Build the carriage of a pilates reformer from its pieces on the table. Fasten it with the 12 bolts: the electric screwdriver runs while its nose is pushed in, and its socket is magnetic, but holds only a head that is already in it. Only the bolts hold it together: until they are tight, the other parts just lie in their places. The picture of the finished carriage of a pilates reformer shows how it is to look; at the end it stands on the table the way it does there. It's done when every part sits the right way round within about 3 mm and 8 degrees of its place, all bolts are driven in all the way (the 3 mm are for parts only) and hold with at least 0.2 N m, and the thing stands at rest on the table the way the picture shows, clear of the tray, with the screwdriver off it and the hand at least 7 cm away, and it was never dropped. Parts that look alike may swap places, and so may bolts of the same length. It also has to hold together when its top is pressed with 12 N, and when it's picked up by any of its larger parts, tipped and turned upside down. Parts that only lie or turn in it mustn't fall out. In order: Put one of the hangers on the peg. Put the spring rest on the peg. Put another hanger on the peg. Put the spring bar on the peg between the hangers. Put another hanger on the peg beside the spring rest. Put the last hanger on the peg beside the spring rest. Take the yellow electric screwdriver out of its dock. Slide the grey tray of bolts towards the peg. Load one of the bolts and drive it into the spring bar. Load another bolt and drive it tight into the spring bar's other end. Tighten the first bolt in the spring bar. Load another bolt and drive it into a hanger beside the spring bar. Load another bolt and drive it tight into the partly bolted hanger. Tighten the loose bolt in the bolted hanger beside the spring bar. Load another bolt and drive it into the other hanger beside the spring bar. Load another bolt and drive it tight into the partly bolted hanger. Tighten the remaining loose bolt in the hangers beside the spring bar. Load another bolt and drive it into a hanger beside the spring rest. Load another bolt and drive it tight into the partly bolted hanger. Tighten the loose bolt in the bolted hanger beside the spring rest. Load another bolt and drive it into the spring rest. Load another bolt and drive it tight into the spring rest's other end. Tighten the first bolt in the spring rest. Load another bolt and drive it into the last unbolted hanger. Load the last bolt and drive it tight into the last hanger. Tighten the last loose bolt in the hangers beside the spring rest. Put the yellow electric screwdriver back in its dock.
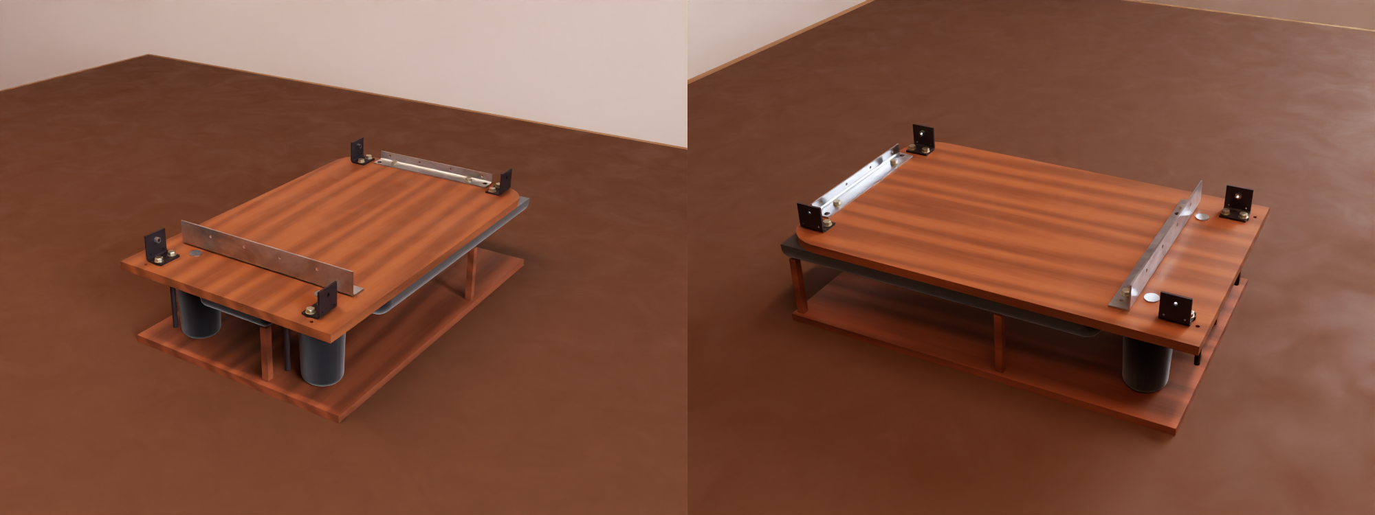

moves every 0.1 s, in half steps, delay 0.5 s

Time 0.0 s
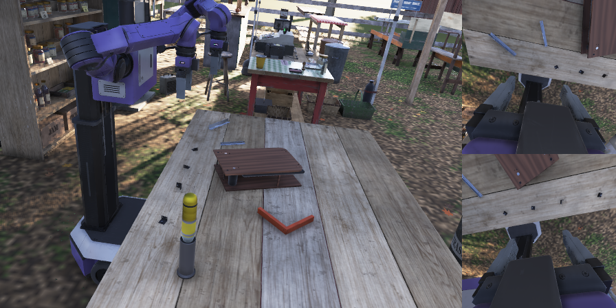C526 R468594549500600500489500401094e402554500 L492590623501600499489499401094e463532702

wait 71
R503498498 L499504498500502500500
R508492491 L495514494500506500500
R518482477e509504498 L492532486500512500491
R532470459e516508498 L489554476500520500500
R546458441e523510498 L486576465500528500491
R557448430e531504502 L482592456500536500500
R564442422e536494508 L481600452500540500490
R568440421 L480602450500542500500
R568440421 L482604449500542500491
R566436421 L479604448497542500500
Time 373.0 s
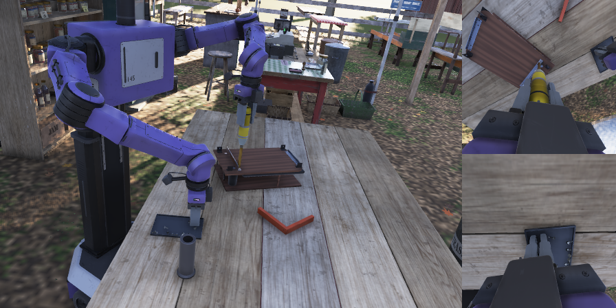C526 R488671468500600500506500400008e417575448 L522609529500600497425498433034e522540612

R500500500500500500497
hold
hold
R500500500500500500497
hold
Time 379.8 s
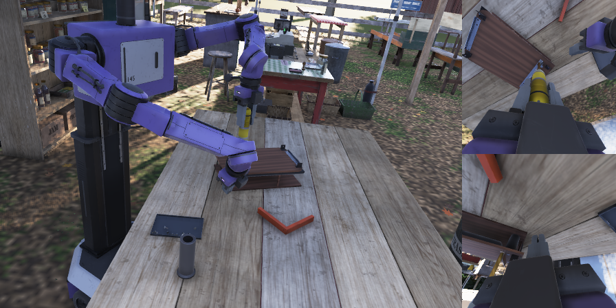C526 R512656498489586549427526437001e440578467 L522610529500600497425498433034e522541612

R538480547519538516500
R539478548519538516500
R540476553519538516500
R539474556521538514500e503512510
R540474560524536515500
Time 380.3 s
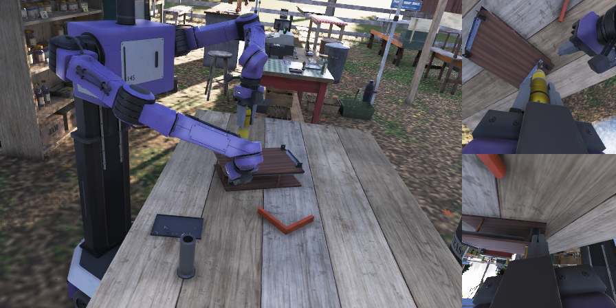C526 R520652507495578563409522465001e444580472 L522610529500600497425498433034e522540612

R541476562524536515500
R544478565524536515500
R544478569522536513500
R537492560520530510500
R528512544516522508500
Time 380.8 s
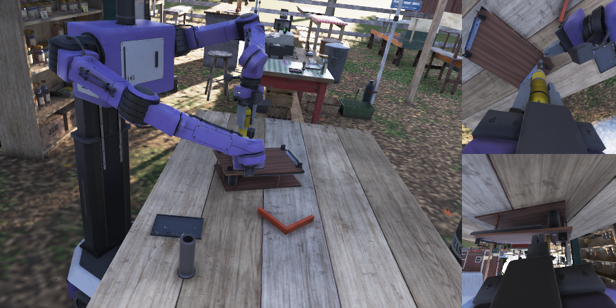C526 R528647519506567574401514496001e446582476 L522610529500600497425498433034e522540612

R517532522
R509540508504506502500
R504538502
R500530500
hold
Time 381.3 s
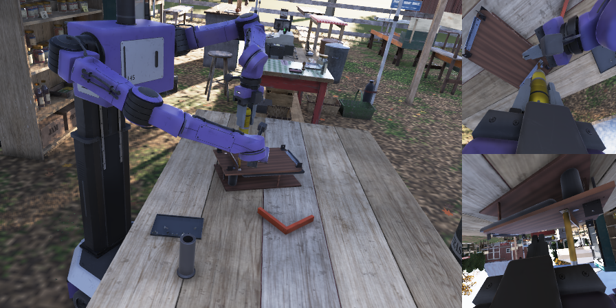C526 R537642533520555581403502523001e447584481 L522610529500600497425498433034e522540612

hold
hold
hold
hold
hold
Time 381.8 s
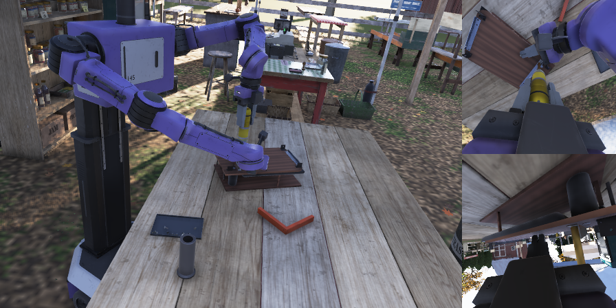C526 R539650535522553582404499526001e449589488 L522610529500600497425498433034e522540612

hold
R502502499
hold
hold
hold
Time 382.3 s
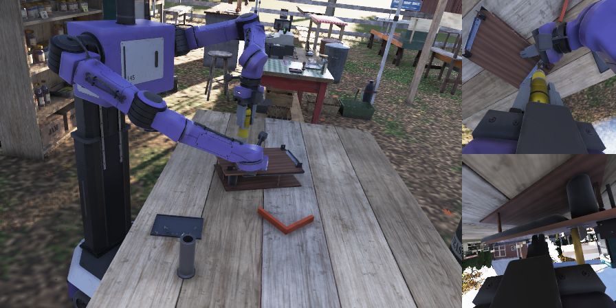C526 R539650535522553582404500526001e449589488 L522610529500600497425498433034e522540612

hold
hold
hold
hold
hold
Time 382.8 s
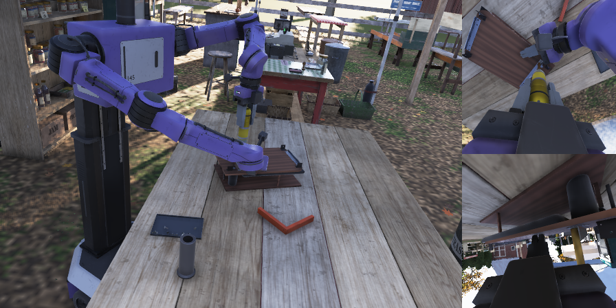C526 R539650535522553582404500526001e449589488 L522610529500600497425498433034e522540612

hold
hold
hold
hold
hold
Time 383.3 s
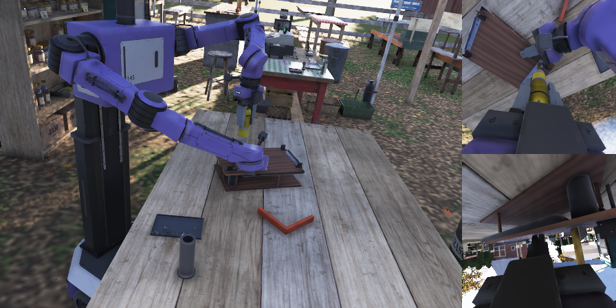C526 R539650535522553582404500526001e449589488 L522610529500600497425498433034e522540612

hold
hold
hold
hold
hold
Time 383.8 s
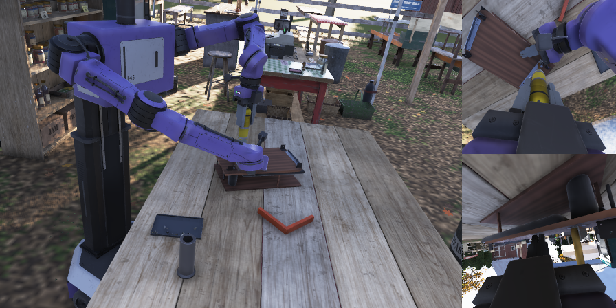C526 R539650535522553582404500526001e449589488 L522610529500600497425498433034e522540612

hold
hold
hold
hold
hold
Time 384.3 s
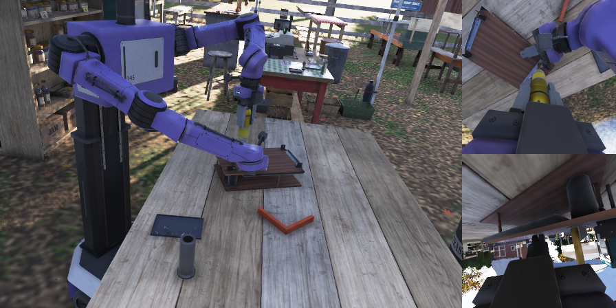C526 R539650535522553582404500526001e449589488 L522610529500600497425498433034e522540612

hold
hold
L501500502
L500492503
L499484506
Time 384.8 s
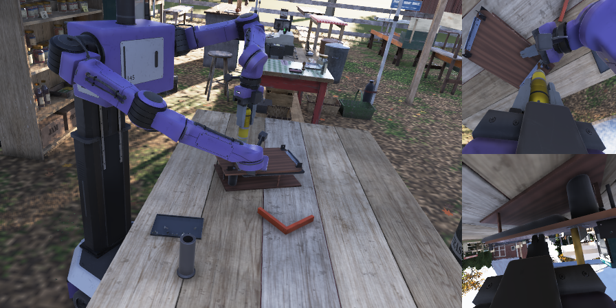C526 R539650535522553582404500526001e449589488 L522610529500600497425498433034e522540612

L497480510
L491478532e496494528
L486486555502500499500
L482494573
L484496579
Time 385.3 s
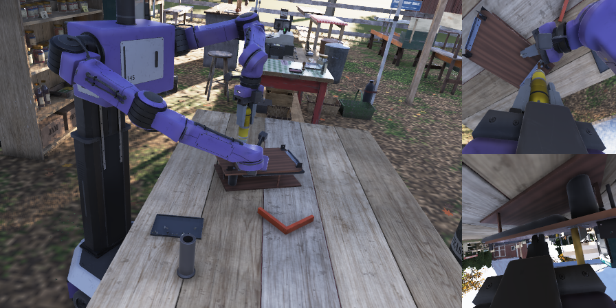C526 R539650535522553582404499526001e449589488 L522609529500600497425498433034e522540613

L482500576
L481500574e491510572
L480502570
L479502566
L480504557
